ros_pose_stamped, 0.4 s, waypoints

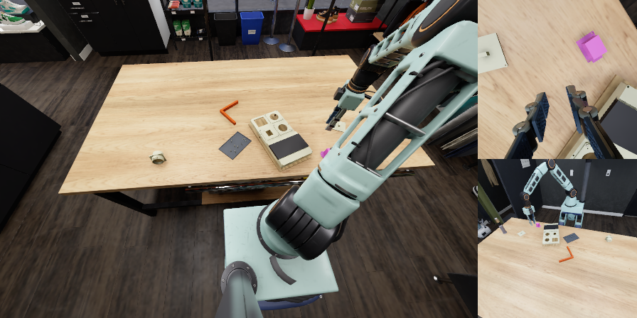R 450 -333 882, 0 1 -100, -91 43 0, 30. Base. Camera -14 129 1428, 50 -5 -87, -9 -100 0
pose: {position: {x: 0.4500, y: -0.3326, z: 0.8818}, orientation: {x: -0.536, y: 0.844, z: 0.002, w: 0.002}}
gripper: {position: 0.0303}
base: {forward: 0.0000, left: 0.0000, turn_left: 0.000}

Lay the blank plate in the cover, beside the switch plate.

pose: {position: {x: 0.4501, y: -0.3325, z: 0.8818}, orientation: {x: -0.536, y: 0.844, z: 0.001, w: 0.002}}
gripper: {position: 0.0300}
base: {forward: 0.0000, left: -0.0402, turn_left: -0.001}
